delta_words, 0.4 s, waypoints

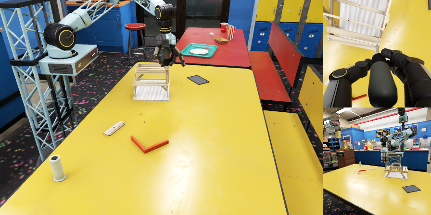R 22 485 1379, 3 100 2, 99 -3 14, 25, tips 0 -22 175, 30 17 178, 0 27 178, -30 95 176. Base. Camera 729, 0 49 87, 100 1 0

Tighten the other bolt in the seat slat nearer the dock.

R up 3 tipaway 0 close 15t500524489i500478490m500479493r500500500 B500500500
